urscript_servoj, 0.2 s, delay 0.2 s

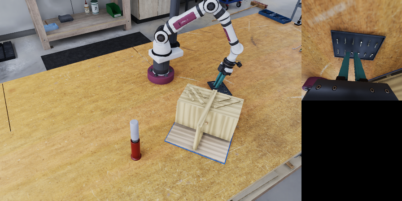R joints -46 45 102 -25 55 146, 266 228 24, -8 -27 -96, 96 -29 0, 13. Camera 1007 -669 880, -64 38 -67, 50 86 1
servoj([-0.7975, 0.7935, 1.7885, -0.4289, 0.9548, 2.5493])
rq_move(215)

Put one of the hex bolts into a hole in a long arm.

servoj([-0.7974, 0.8138, 1.7853, -0.4256, 0.9346, 2.5593])
